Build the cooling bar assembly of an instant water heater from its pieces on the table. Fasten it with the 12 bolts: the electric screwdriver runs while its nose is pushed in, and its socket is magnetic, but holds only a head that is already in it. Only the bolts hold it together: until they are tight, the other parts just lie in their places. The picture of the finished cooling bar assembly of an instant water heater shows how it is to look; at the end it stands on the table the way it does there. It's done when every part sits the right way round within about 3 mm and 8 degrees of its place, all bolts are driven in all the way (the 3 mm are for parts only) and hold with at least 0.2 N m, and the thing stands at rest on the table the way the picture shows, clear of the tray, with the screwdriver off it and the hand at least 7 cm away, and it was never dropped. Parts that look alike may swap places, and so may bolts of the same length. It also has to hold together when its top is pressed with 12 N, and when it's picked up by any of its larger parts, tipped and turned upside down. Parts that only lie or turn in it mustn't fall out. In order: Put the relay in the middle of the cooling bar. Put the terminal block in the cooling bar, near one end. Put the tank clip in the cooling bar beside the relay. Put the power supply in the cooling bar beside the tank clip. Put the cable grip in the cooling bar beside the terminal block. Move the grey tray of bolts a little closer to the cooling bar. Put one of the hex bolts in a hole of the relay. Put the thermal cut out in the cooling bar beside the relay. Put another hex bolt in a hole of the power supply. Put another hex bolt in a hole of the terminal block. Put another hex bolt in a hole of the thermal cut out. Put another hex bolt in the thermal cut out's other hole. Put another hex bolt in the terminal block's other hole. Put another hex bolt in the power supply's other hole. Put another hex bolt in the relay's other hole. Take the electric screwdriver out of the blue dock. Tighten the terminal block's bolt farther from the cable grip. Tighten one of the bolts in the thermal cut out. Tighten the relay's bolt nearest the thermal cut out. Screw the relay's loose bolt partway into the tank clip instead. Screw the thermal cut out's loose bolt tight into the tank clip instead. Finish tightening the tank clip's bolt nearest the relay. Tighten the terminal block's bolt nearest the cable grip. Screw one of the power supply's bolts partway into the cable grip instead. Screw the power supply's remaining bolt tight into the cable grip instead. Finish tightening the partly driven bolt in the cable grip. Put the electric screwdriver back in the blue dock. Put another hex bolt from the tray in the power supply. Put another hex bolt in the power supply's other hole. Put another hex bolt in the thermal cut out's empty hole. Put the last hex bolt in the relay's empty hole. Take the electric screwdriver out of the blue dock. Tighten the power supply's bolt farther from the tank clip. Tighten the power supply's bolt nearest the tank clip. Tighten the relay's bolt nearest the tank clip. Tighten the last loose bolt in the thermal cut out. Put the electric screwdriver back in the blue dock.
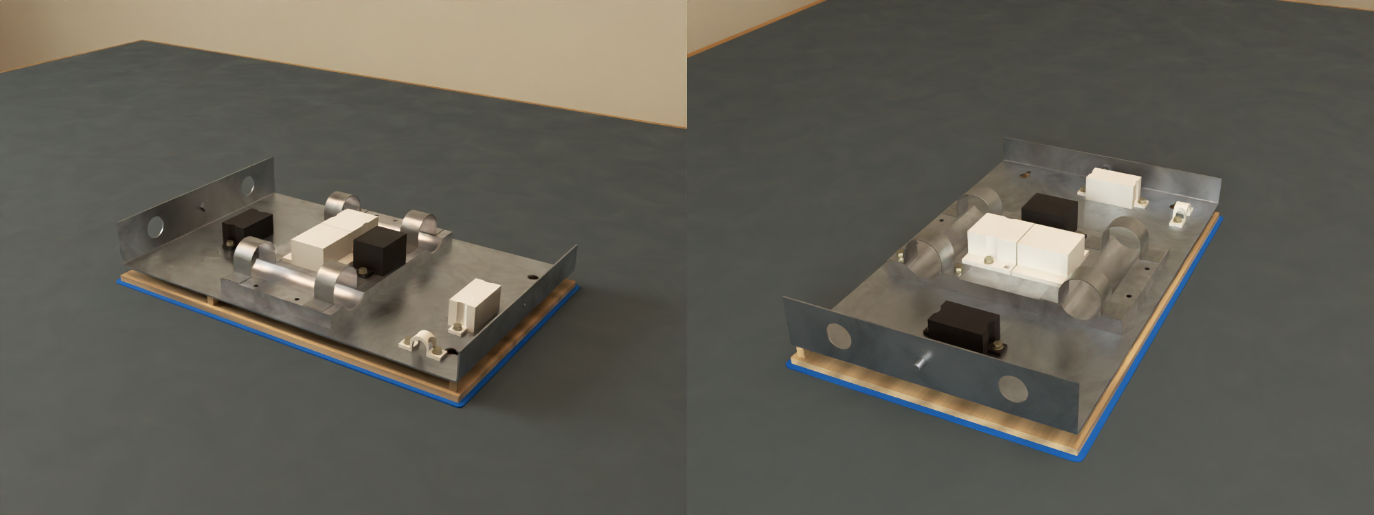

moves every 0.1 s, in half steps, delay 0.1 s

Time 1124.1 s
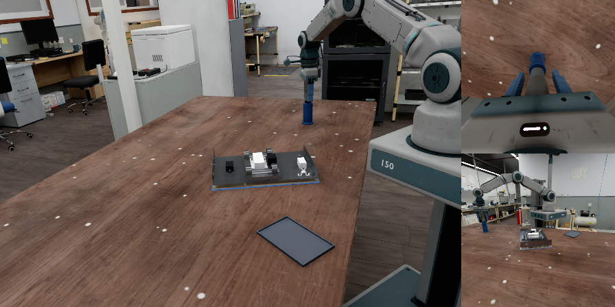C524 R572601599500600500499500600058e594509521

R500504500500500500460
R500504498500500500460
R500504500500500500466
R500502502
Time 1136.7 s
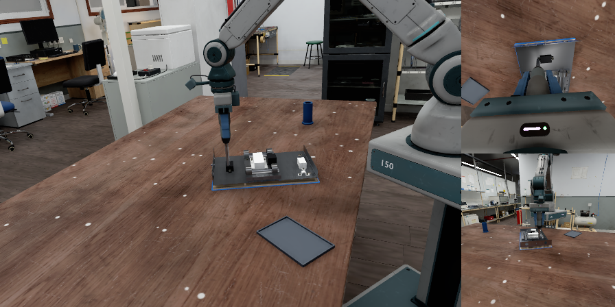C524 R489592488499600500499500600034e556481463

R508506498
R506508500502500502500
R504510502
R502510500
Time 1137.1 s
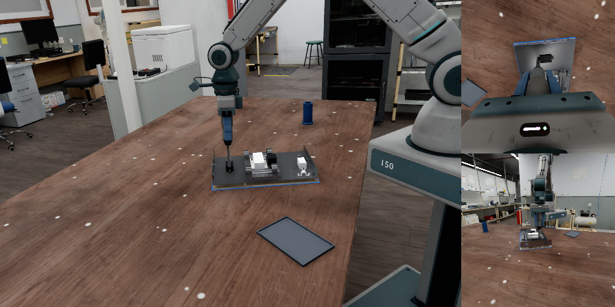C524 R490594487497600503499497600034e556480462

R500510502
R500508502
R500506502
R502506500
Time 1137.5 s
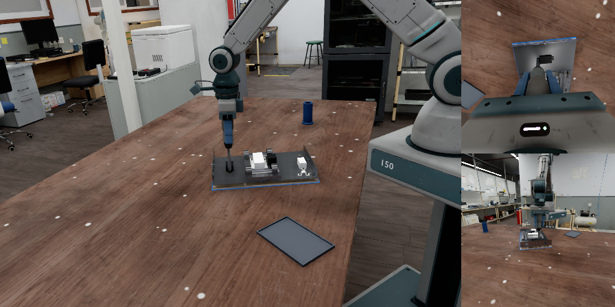C524 R490596488497600503499497600034e555481463

R502508500
R500510500
hold
hold
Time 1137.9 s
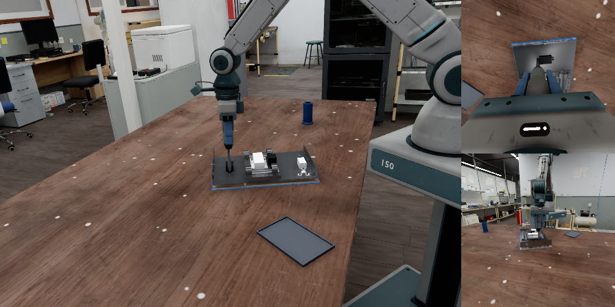C524 R490597488497600503499497600034e555481463

hold
hold
R498502502498500498500
R498500502498500496500
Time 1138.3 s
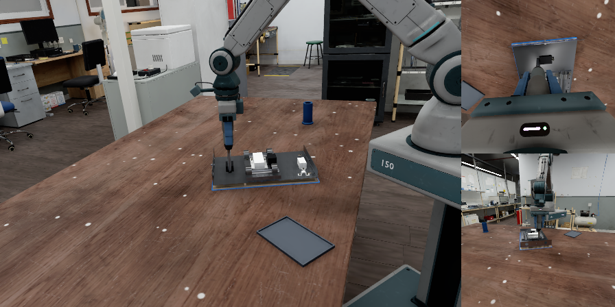C524 R490597488497600503499497600034e555481463

R496500504496500496500
R498500502496500496500
R498500502
hold
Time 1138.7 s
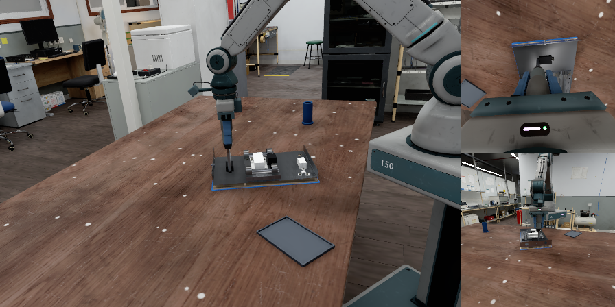C524 R490597488500600500499500600034e554483465

hold
hold
hold
hold
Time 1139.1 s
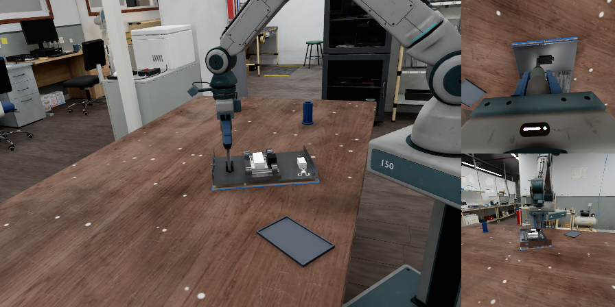C524 R490597488500600500499500600034e554483465

R500502500
R500504500
R500506500
R500508500
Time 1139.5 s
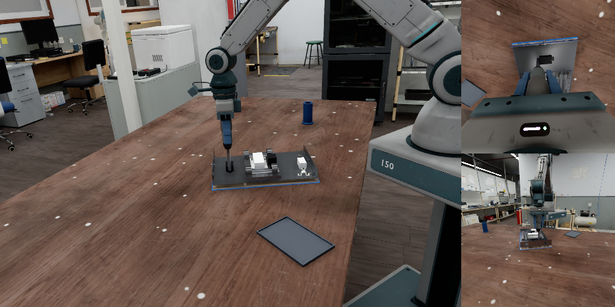C524 R490597488500600500499500600034e554483465

R498508500
R500508500
hold
hold
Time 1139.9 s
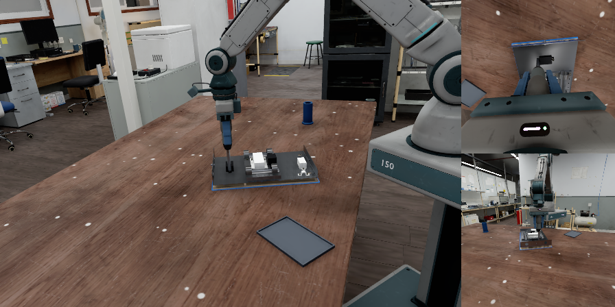C524 R490598488500600500499500600034e553483465

hold
hold
R498508500
hold
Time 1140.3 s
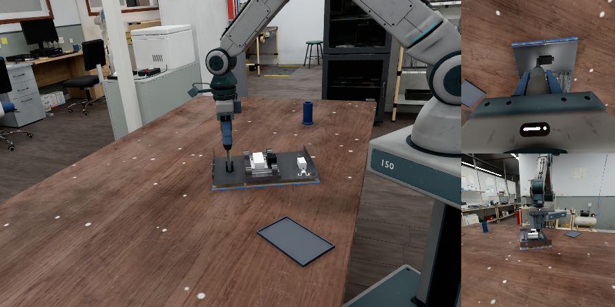C524 R490598488500600500499500600034e554483465

hold
R500506500
hold
hold
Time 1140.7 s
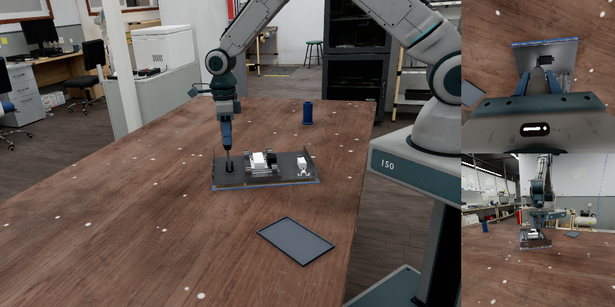C524 R490598488500600500499500600034e553484465

hold
hold
hold
hold
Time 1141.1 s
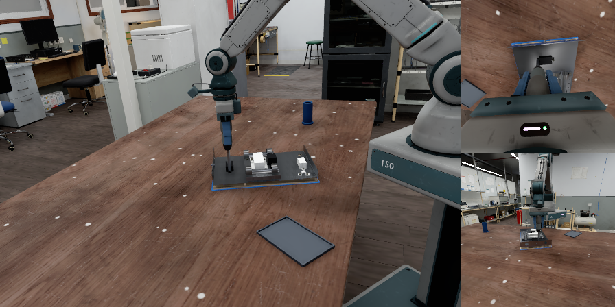C524 R490598488500600500499500600034e553484465

R500508500
hold
hold
hold
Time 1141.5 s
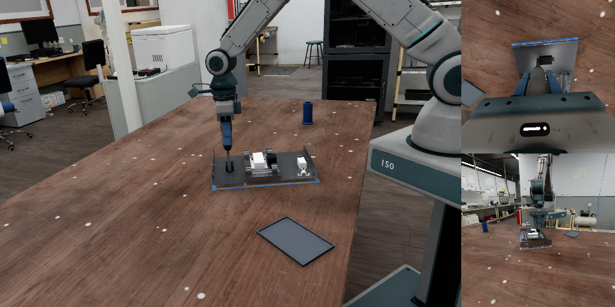C524 R490598488500600500499500600034e553484465

hold
hold
hold
hold
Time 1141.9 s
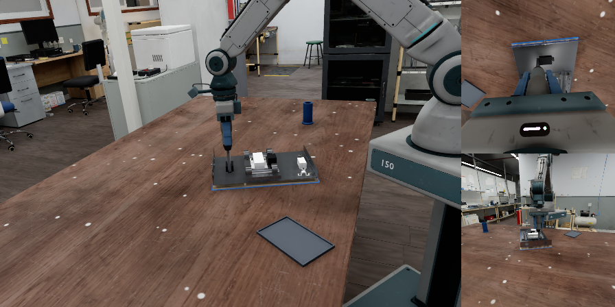C524 R490598488500600500499500600034e553484465

R500508500
hold
hold
hold
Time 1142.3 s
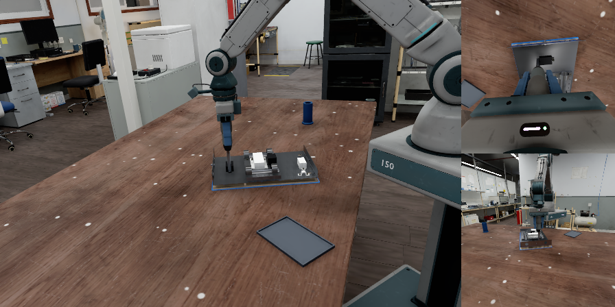C524 R490598488500600500499500600034e553484465

hold
hold
hold
R500508500
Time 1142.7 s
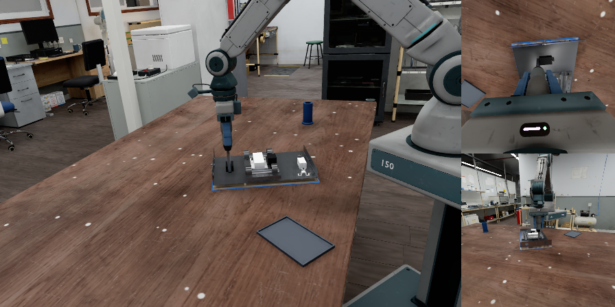C524 R490598488500600500499500600034e553484465

hold
hold
hold
hold
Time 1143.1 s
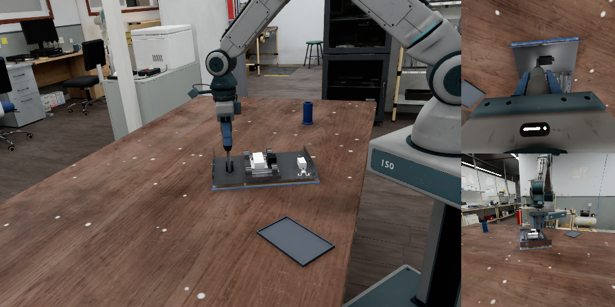C524 R490598488500600500499500600034e553484465

hold
hold
hold
hold
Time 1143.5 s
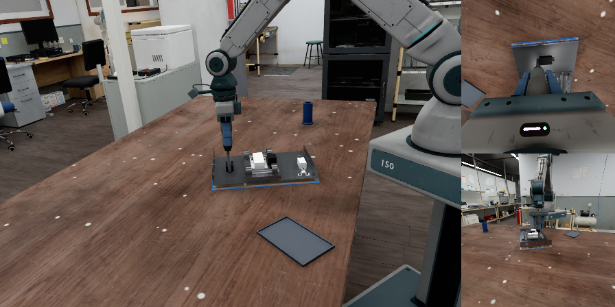C524 R490599488500600500499500600034e553484465

hold
hold
hold
hold
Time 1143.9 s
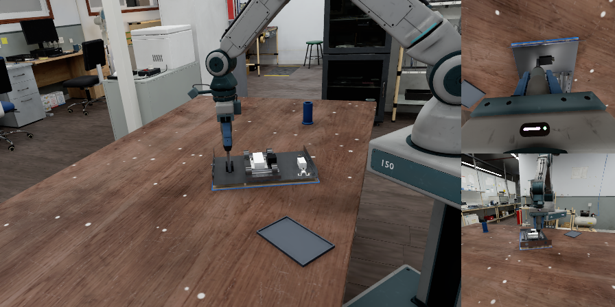C524 R490598488500600500499500600034e553484465

hold
hold
hold
hold
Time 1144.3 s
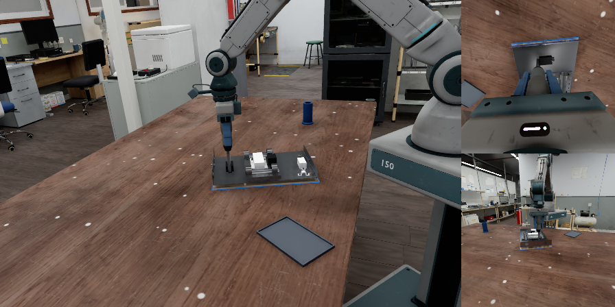C524 R490598488500600500499500600034e553484465

hold
hold
hold
hold
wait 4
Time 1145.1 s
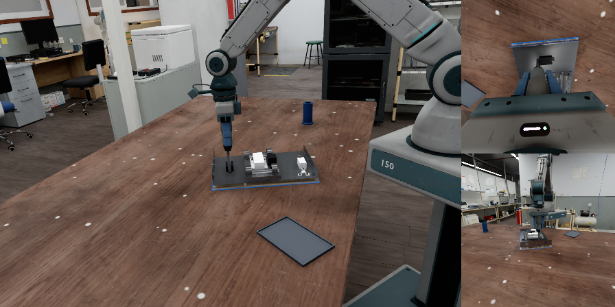C524 R490598488500600500499500600034e553484465

hold
hold
hold
hold
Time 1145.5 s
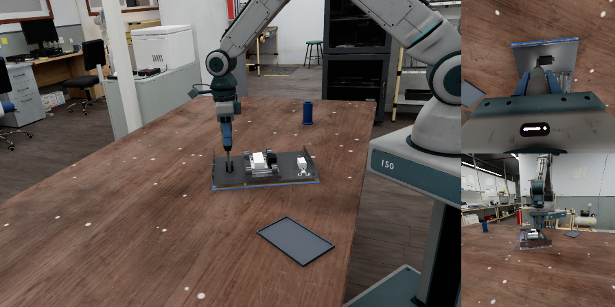C524 R490598488500600500499500600034e553484465

hold
hold
hold
hold
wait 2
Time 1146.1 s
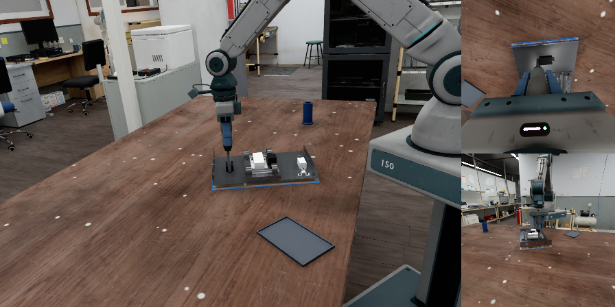C524 R490598488500600500499500600034e553484465

hold
hold
hold
hold
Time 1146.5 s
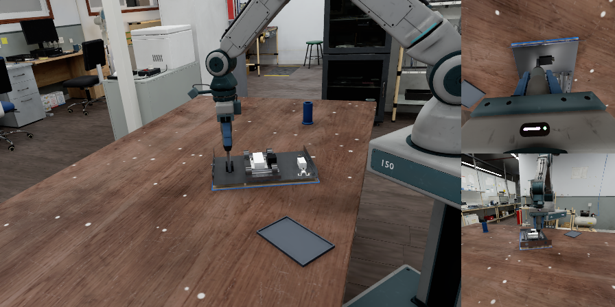C524 R490598488500600500499500600034e553484465

hold
hold
hold
hold
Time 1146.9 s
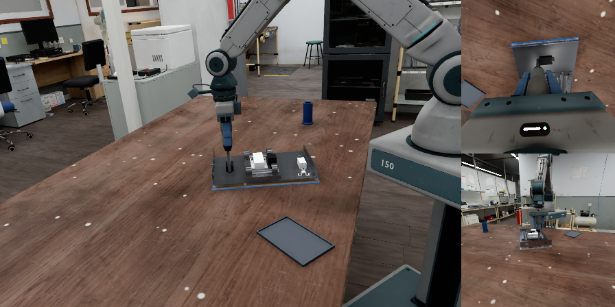C524 R490598488500600500499500600034e553484465

hold
hold
hold
hold
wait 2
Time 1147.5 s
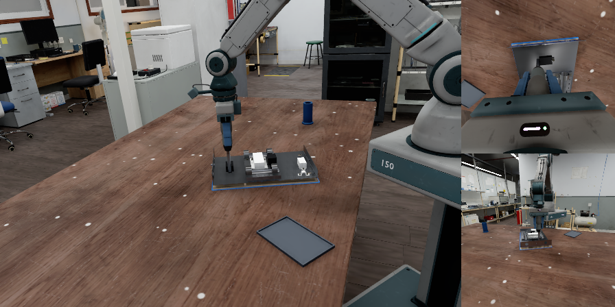C524 R490598488500600500499500600034e553484465

R500504500
R500492500
R502476500
R502462498
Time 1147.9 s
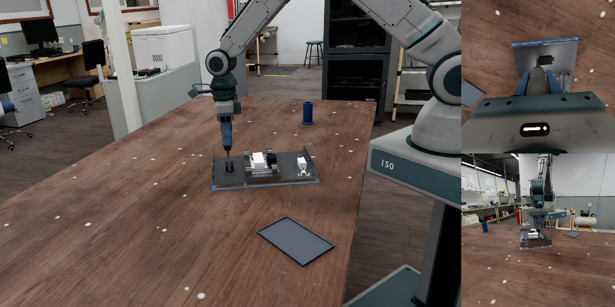C524 R490598488500600500499500600034e553483465

R502452500
R499462522
R498478550
R497496560
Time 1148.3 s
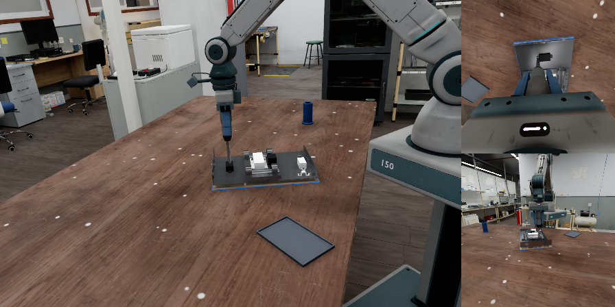C524 R490590490500600500499500600034e557480464

R496504552
R495508530
R495510512
R496508502
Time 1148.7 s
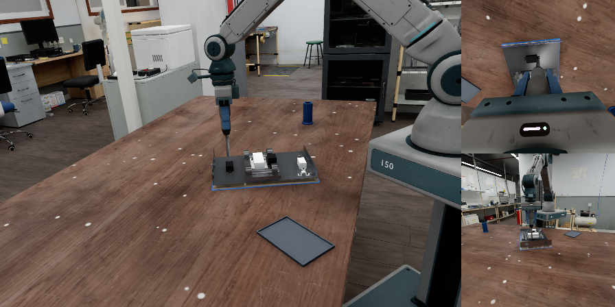C524 R489590500500600499499501600034e556483469

R498502500
hold
hold
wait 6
R504500502498500502500
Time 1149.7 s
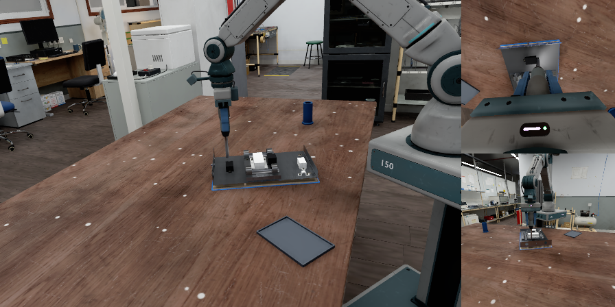C524 R488592501500600500499500600034e555484470

R506502504496500506500
R508502504496500506500
R510500504496498506500
R510500504496500508500
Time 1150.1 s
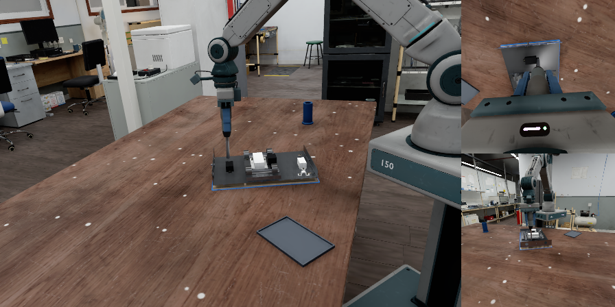C524 R490592501497600497499503600034e557483471

R510500506496500508500
R508500504496500506500
R508500504496500506500
R510500504496500506500
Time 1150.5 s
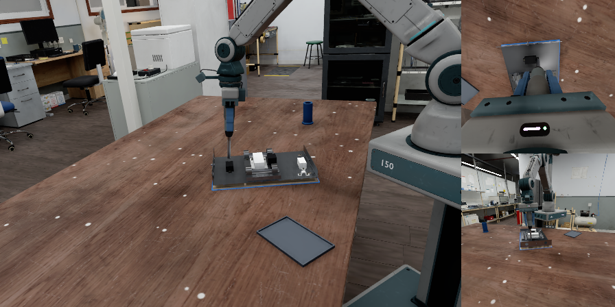C524 R492593502491599495499505600034e560482474

R510500504494500508500
R508502502494500508500
R508502504496500506500
R508500504496500506500
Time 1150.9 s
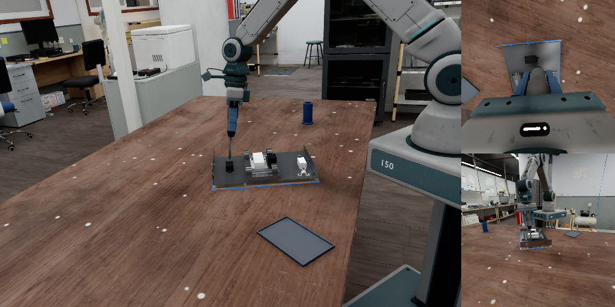C524 R493593503486599491498509600034e563481477

R508502504496500506500
R508502506496500508500
R508504502496500506500
R508504502496500506500
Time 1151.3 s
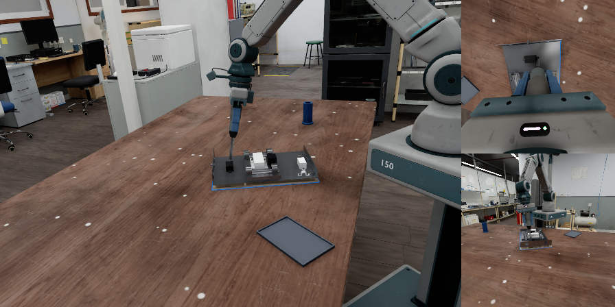C524 R495594504481598489498511599034e566480480

R506504502496500506500
R504508502
R502510500
R500510498
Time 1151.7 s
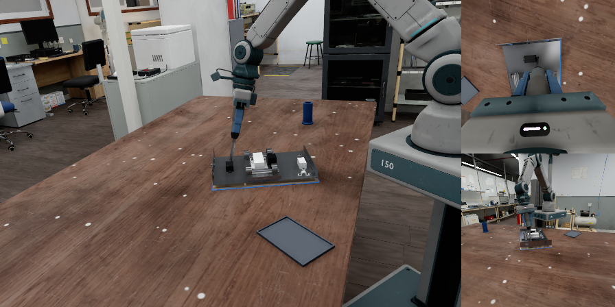C524 R496596504478597487498513599034e568480482

R498508498
R498508498
R498508498
R498510498
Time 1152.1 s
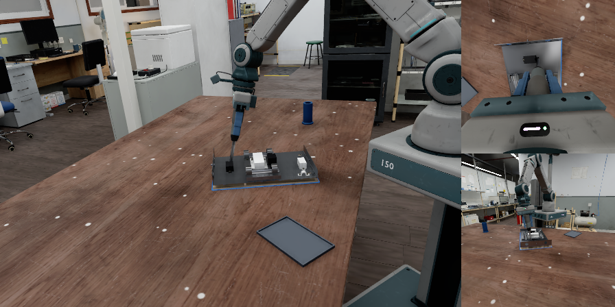C524 R496597504478597487498513599034e567481483

hold
R498508498
hold
hold
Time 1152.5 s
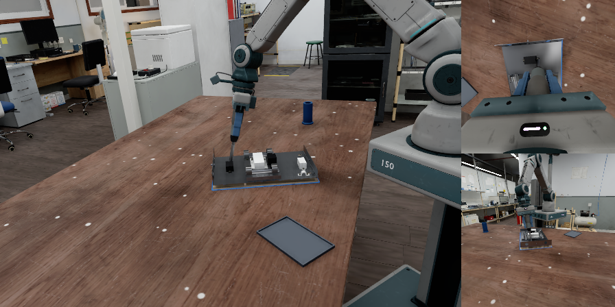C524 R495598504477596487497513599034e567482483

R498504498502500496500
R496502496504500492500
R494502494506500490500
R494502494506500490500
